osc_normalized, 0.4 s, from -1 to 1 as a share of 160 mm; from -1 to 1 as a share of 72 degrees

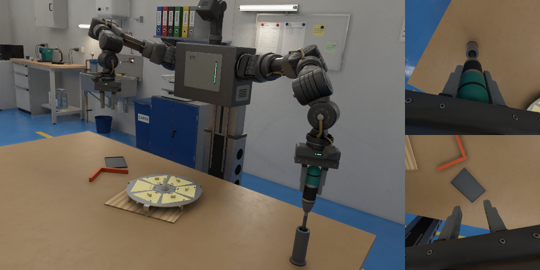R 441 -299 1048, 0 0 -100, 47 -88 0, 40. L 505 698 995, 1 0 -100, 42 -91 0, 36. Base. Camera 1362 953 1353, -77 -58 -26, -61 79 7

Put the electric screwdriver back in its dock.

[0.000, 0.000, 0.000, 0.000, 0.000, 0.000, 0.27, -0.003, 0.005, -0.201, 0.000, 0.000, 0.000, 1.00, 0.000, 0.000, 0.000]
